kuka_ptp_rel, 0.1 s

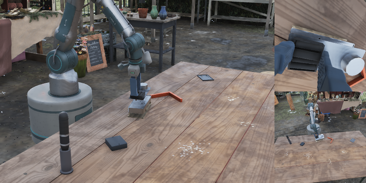R joints -4 13 125 20 46 -26, 427 89 135, -7 24 -97, -25 93 25, 47. Torso joints 77. Base. Camera 1200 -1309 703, -45 82 -34, 87 49 1

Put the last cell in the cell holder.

PTP_REL {A1 -0.67, A2 -0.10, A3 0.19, A4 -1.27, A5 -0.71, A6 1.57}
GRIP(38.4)
